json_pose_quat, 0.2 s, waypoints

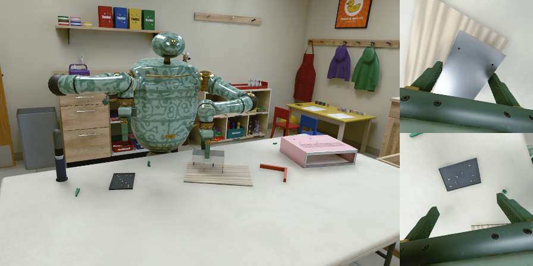R 400 -300 214, 1 0 -100, -93 38 0, 110. L 440 61 92, 2 1 -100, -95 31 -1, 87. Base. Camera 1590 -603 600, -84 46 -30, 47 88 4
{"right": {"position": [0.400, -0.300, 0.214], "rotation": [0.004, -0.558, 0.830, 0.000], "gripper": 0.110}, "left": {"position": [0.440, 0.061, 0.092], "rotation": [0.008, -0.588, 0.809, -0.001], "gripper": 0.087}, "base": [0.000, 0.000, 0.000]}

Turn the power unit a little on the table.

{"right": {"position": [0.400, -0.299, 0.215]}, "left": {"position": [0.440, 0.061, 0.094], "rotation": [0.010, -0.594, 0.805, -0.005], "gripper": 0.080}}
